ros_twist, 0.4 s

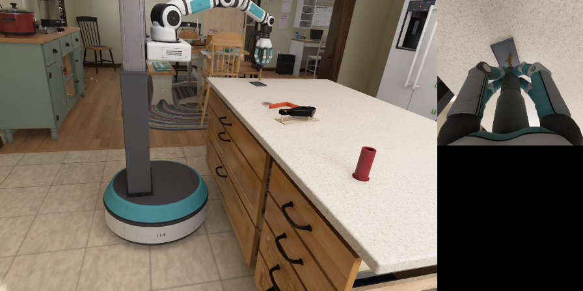R 708 334 906, -1 -1 -100, 43 -90 0, 24, tips 0 -20 146, 20 -6 145, 12 17 146, -11 16 146, -18 -6 145. Base. Camera -59 -1510 1184, 24 88 -41, 97 -24 6

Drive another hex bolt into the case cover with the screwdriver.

twist: {linear: {x: -0.007, y: -0.001, z: -0.001}, angular: {x: -0.11, y: -0.05, z: 0.17}}
gripper: {position: 0.010}
thumb: {thumb_x: 0.000, thumb_y: 0.000, thumb_z: 0.000}
index: {index_x: 0.000, index_y: 0.000, index_z: 0.000}
middle: {middle_x: 0.000, middle_y: 0.000, middle_z: 0.000}
ring: {ring_x: 0.000, ring_y: 0.000, ring_z: 0.000}
little: {little_x: 0.000, little_y: 0.000, little_z: 0.000}
cmd_vel: {linear: {x: 0.000, y: 0.000}, angular: {z: 0.000}}
